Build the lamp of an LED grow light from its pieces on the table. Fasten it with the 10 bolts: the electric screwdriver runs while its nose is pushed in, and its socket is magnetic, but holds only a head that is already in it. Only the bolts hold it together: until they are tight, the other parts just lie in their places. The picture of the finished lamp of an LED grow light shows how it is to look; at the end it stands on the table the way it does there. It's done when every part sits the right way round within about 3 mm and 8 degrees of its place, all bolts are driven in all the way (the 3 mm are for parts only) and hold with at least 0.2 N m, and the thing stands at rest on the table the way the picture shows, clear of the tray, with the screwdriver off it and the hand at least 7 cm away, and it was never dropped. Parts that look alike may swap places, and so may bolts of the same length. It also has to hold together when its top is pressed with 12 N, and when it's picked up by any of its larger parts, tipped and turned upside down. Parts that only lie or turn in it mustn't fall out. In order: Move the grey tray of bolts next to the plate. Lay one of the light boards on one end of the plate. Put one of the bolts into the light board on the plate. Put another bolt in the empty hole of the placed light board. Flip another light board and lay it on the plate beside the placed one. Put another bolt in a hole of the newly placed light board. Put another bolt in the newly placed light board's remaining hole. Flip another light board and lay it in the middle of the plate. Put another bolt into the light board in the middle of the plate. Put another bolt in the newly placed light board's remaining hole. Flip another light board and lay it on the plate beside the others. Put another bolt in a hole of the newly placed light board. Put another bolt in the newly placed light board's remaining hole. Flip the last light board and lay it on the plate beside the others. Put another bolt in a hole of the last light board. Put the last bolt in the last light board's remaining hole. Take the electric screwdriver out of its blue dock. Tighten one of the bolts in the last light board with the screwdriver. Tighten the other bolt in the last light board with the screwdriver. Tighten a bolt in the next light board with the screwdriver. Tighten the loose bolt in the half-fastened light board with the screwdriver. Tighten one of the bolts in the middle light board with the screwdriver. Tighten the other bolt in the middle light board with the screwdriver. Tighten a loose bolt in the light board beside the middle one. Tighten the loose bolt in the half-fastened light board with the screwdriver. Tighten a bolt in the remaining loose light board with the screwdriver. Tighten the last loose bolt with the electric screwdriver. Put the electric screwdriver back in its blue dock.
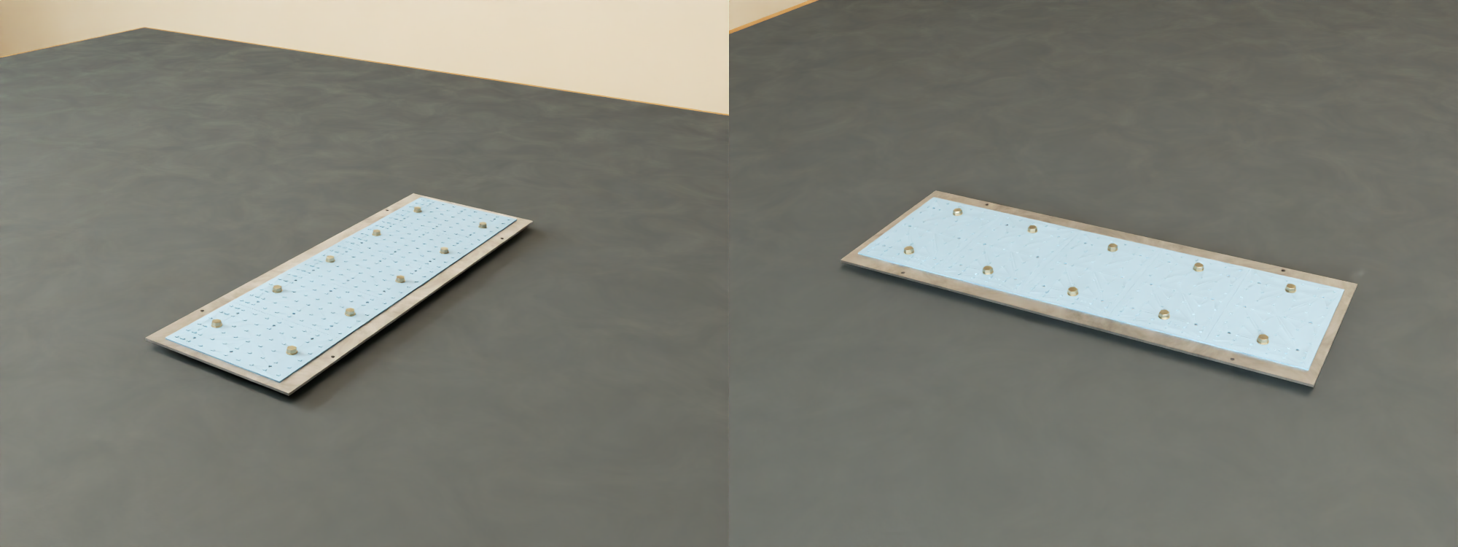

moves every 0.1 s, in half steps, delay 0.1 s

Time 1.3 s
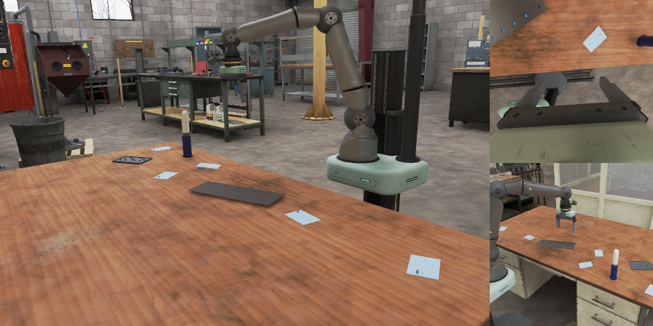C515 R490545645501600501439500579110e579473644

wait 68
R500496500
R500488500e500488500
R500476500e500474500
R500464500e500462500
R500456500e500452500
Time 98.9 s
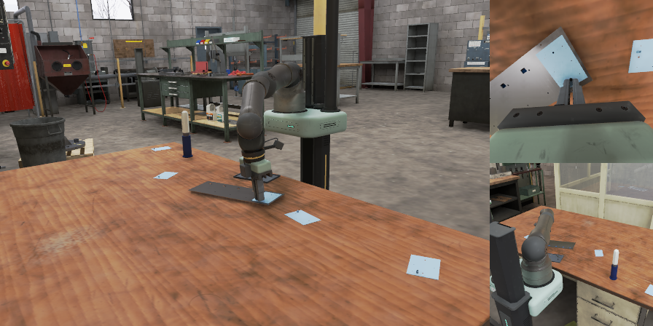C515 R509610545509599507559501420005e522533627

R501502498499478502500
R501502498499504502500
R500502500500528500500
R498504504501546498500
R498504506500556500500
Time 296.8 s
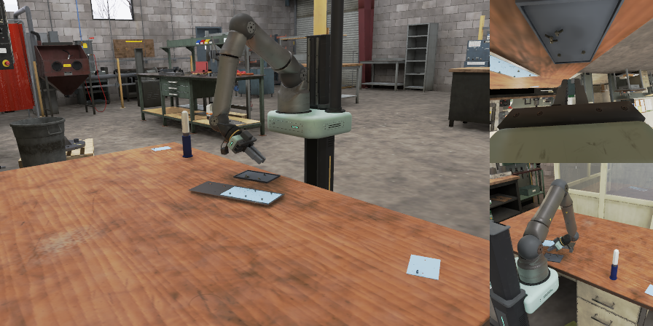C515 R516596610566552446562503578013e495478654

R508520523487536484500
R507526514491524490500
R503528508494512493500
R500528504
R499524502e496524490
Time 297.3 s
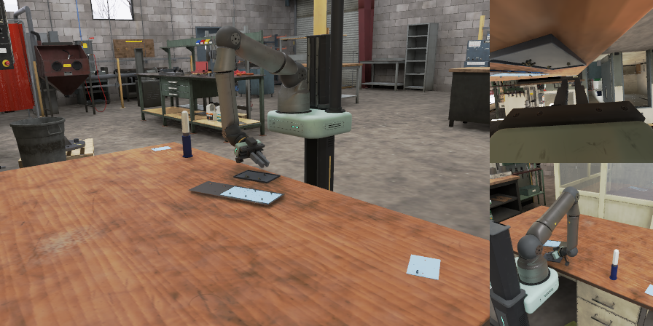C515 R518603614555540426580501560013e485489658

R500518500
R500510500
R500504500
hold
hold
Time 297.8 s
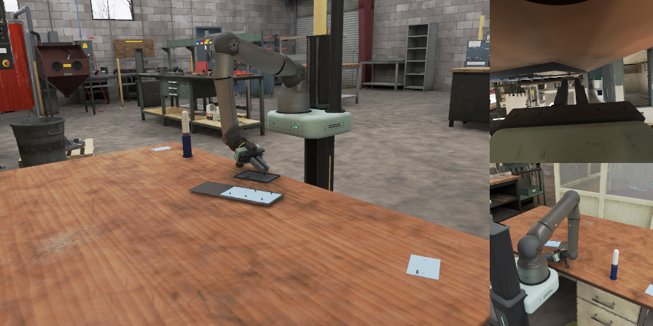C515 R518606615555540427580501560013e485492657

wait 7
R500502500
R498504499
R497506501
R496510500500498500500
R496512498
R499508497
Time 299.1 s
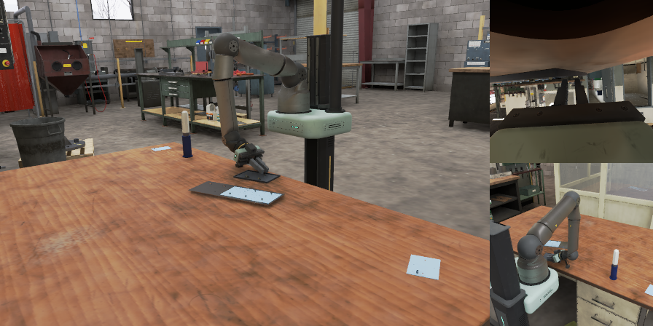C515 R517608615556540427579501561013e484494656

R498504499
hold
R500502500
hold
hold
hold
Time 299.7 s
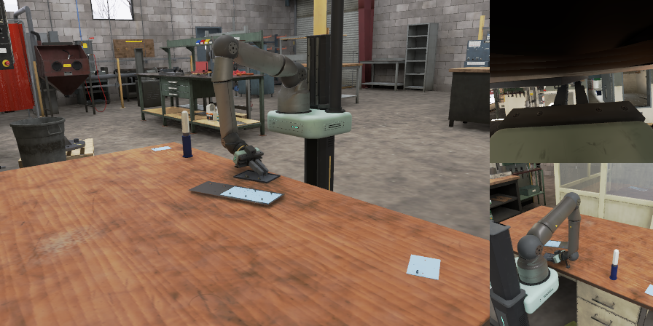C515 R517609614556540427579501561013e484495656

hold
hold
hold
hold
hold
hold
hold
R499498502
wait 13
R502500501500500500497
R502500501500500500508
R500500500500500500497
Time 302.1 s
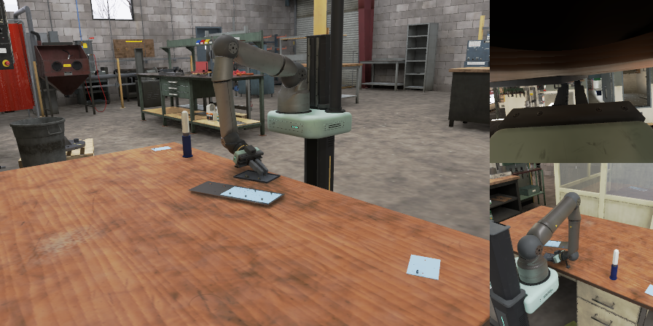C515 R517608615556540427579501561009e484494656

hold
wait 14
R500500500500500500504
R500498500
R500494500
R500484500
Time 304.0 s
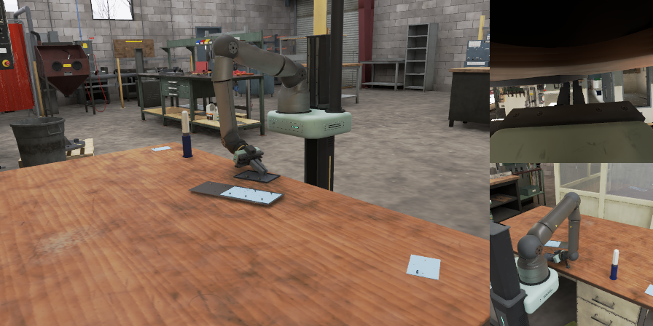C515 R517608615556540427579501561005e484494656

R498474499500498500500
R500468500502494501500
R503464499501488503500
R502466496501476507500
R498474495504462510500
